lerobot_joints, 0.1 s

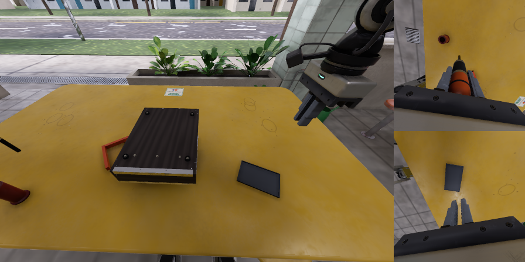R joints 114 64 -95 115 -73 100 -35, 378 -267 273, 1 1 -100, 100 -5 1, 10. L joints 131 81 -109 74 -89 112 -102, 368 565 300, 0 -2 -100, 100 -8 1, 34. Torso joints 371. Base. Head 0 45. Camera 121 0 486, 71 0 -71, 0 -100 0
{"right_j1.pos": 114.1, "right_j2.pos": 63.6, "right_j3.pos": -95.3, "right_j4.pos": 114.6, "right_j5.pos": -73.4, "right_j6.pos": 99.6, "right_j7.pos": -35.4, "right_grip.pos": 9, "left_j1.pos": 130.6, "left_j2.pos": 80.9, "left_j3.pos": -109.2, "left_j4.pos": 74.4, "left_j5.pos": -88.8, "left_j6.pos": 111.8, "left_j7.pos": -101.8, "left_grip.pos": 31, "t1.pos": 370.9, "forward.pos": 0.0, "left.pos": 0.0, "turn_left.pos": 0.0, "pan.pos": 0.0, "tilt.pos": 45.1}

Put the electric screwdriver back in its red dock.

{"right_j1.pos": 114.1, "right_j2.pos": 63.7, "right_j3.pos": -95.3, "right_j4.pos": 114.6, "right_j5.pos": -73.4, "right_j6.pos": 99.6, "right_j7.pos": -35.5, "right_grip.pos": 9, "left_j1.pos": 132.0, "left_j2.pos": 88.9, "left_j3.pos": -107.4, "left_j4.pos": 78.9, "left_j5.pos": -93.8, "left_j6.pos": 114.2, "left_j7.pos": -99.3, "left_grip.pos": 22, "t1.pos": 371.1, "forward.pos": 0.1, "left.pos": 0.0, "turn_left.pos": 0.0, "pan.pos": 0.2, "tilt.pos": 45.1}
